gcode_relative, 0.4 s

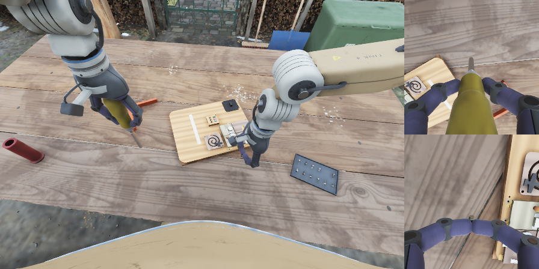R 336 -134 73, -3 12 -99, 95 30 1, 0, tips 0 -7 129, 0 6 130. L 340 184 257, 0 1 -100, 19 98 1, 22, tips 0 19 146, 0 -19 146. Base. Head 0 57. Camera 93 0 580, 54 0 -84, 0 -100 0

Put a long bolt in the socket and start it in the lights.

T1 G91 G1 X4.9 Y42.4 Z6.1 A8.7 B3.1 C-6.6 S0.0
T2 G91 G1 X0.6 Y0.4 Z1.1 A0.0 B0.0 C0.0 S7.1
